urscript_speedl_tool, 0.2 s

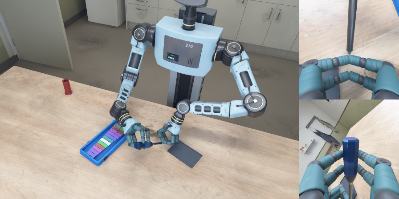R -2 847 649, 58 17 -79, -55 80 -24, 20, tips 19 -17 128, 19 19 131, -19 20 130, -19 -16 129. L 100 957 733, -40 84 -36, -69 -2 72, 0, tips 19 4 108, 19 -4 108, -19 -5 109, -19 5 109. Base. Camera 987, 2 67 74, 100 -3 0

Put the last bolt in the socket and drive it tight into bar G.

speedl(in_tool([0.000, 0.000, 0.000, 0.00, 0.00, 0.00]), a=5) # right
rq_move(244) # right
set_thumb([0.000, 0.000, 0.000]) # right
set_index([0.000, 0.000, 0.000]) # right
set_middle([0.000, 0.000, 0.000]) # right
set_ring([0.000, 0.000, 0.000]) # right
speedl(in_tool([0.006, 0.002, 0.002, 0.00, 0.00, 0.00]), a=5) # left
rq_move(255) # left
set_thumb([0.000, 0.000, 0.000]) # left
set_index([0.000, 0.000, 0.000]) # left
set_middle([0.000, 0.000, 0.000]) # left
set_ring([0.000, 0.000, 0.000]) # left
set_base([0.000, 0.000, 0.00])
